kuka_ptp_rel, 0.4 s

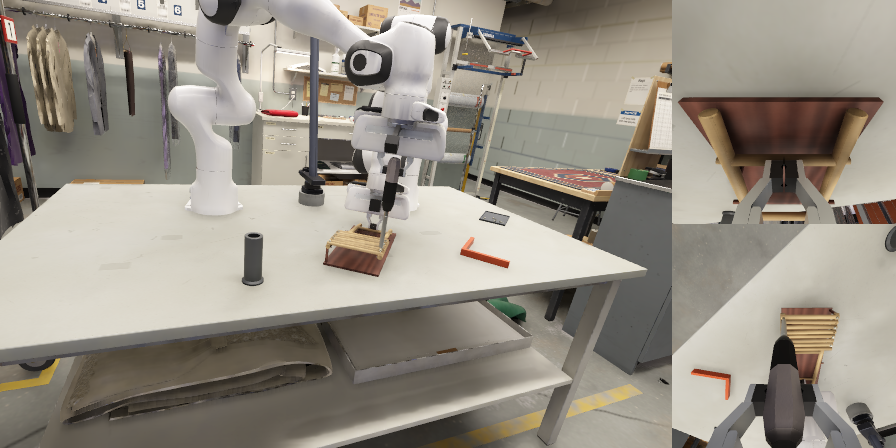R joints 5 23 31 102 -13 60 -102, 596 -11 262, -2 0 -100, -61 -79 1, 27. L joints 46 21 -2 161 2 -15 4, 355 92 36, 19 -15 -97, 61 79 0, 2. Camera 1293 -425 406, -87 36 -33, 35 93 10

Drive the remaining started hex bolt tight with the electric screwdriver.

R: PTP_REL {A1 -0.10, A2 0.17, A3 -0.11, A4 -0.05, A5 -0.07, A6 -0.10, A7 -0.18}
R: GRIP(0.0)
L: GRIP(6.0)
